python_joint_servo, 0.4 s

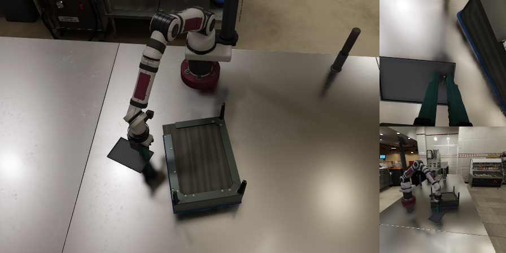R joints 23 51 89 -12 47 -13, 420 -180 20, 0 0 -100, 39 92 0, 13. Camera 981 36 1108, -54 -5 -84, -8 100 0
arm.servo_j([0.404, 0.887, 1.545, -0.215, 0.826, -0.224])
arm.gripper.move(0.013)

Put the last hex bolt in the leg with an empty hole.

arm.servo_j([0.415, 0.887, 1.546, -0.216, 0.824, -0.233])
